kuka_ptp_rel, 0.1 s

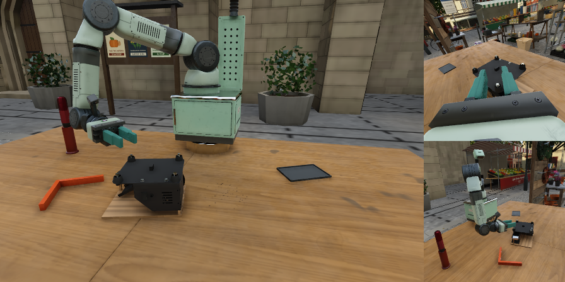R joints 49 66 6 104 65 82 11, 406 -135 154, 40 91 -13, 91 -40 0, 33. Camera 934 229 353, -92 -21 -32, -22 97 0

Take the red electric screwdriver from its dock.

PTP_REL {A1 0.16, A2 -1.88, A3 -1.14, A4 0.45, A5 -1.02, A6 -0.45, A7 0.70}
GRIP(57.3)
